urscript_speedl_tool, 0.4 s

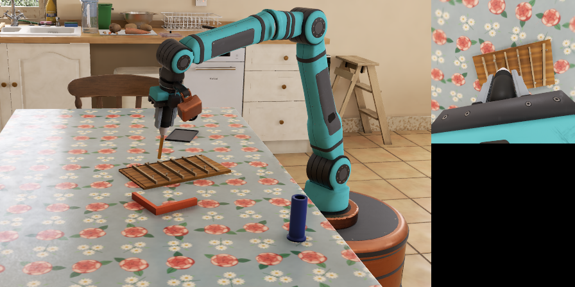R -143 472 1708, -15 96 24, 83 -1 56, 36. Base. Camera 1395, 1 30 95, 100 -3 0

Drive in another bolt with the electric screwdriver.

speedl(in_tool([0.055, -0.060, 0.003, 0.01, -0.49, 0.00]), a=5)
rq_move(194)
set_base([0.000, 0.000, 0.000])
